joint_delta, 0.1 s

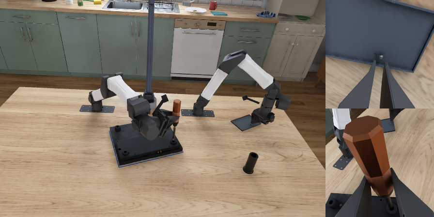R joints 36 55 37 80 22 99, 368 135 213, -50 78 -37, 85 53 0, 31. L joints -67 20 101 59 90 -37, 160 600 33, 0 0 -100, -50 87 0, 13. Camera 1206 48 850, -81 3 -58, 0 100 5

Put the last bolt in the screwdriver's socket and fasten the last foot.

R500501519483500497490 L500500500500500500501
